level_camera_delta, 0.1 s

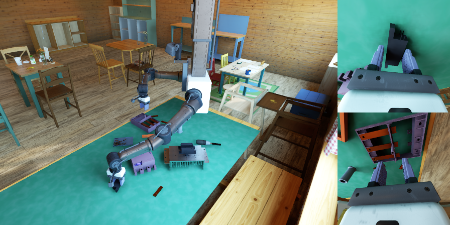R -201 849 1457, 0 100 0, -75 0 66, 40. L -303 993 816, 0 100 1, -97 0 23, 46. Base. Camera 1024, 0 53 85, 100 0 0

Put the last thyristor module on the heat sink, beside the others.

R500500500 L500512500500500500500 B500500500
